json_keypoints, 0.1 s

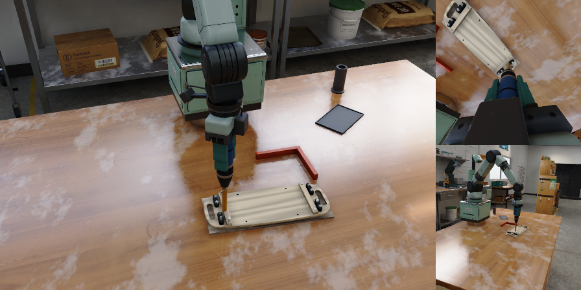R 470 -123 955, 1 2 -100, 79 -61 0, 36. Camera 1178 -361 1541, -77 24 -59, 30 95 0
{"arm": {"points": [468.9, -125.0, 1075.4, 447.7, -105.6, 955.6, 492.4, -139.8, 955.3]}}

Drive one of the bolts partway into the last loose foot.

{"arm": {"points": [466.7, -128.6, 1073.9, 449.3, -112.2, 954.0, 486.4, -140.6, 953.8]}}
